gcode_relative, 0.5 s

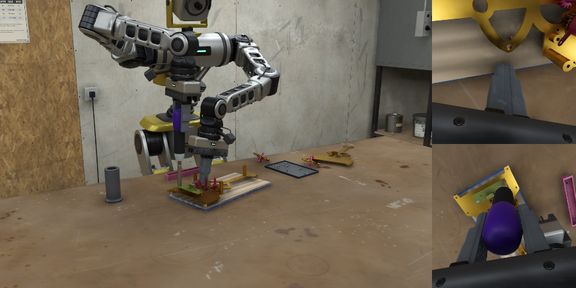R 512 -241 199, -2 -5 -100, -100 -4 3, 34. L 456 -149 19, 7 -21 -98, -1 -98 21, 0. Base. Camera 1568 -702 450, -85 46 -25, 47 88 -1

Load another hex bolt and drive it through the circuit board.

T1 G91 G1 X0.0 Y0.0 Z0.0 A0.0 B0.0 C0.0 S0.0
